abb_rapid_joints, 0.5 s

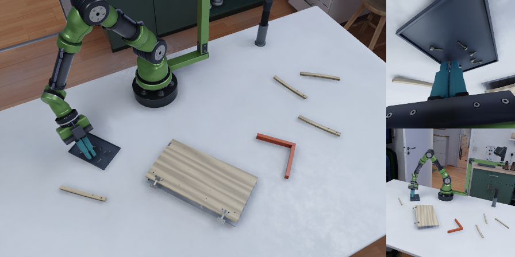R joints 62 30 -19 123 44 58 -157, 181 -307 28, 51 14 -85, -25 97 0, 6. Camera 854 -260 967, -53 26 -81, 45 90 0
MoveAbsJ [61.8,30.2,-18.9,123.1,44.5,57.7,-157.5], vmax, fine, tool0;
g_MoveTo 6.1;

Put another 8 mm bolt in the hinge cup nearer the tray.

MoveAbsJ [59.4,26.4,-19.9,130.5,60.1,48.2,-151.0], vmax, fine, tool0;
g_MoveTo 0.0;
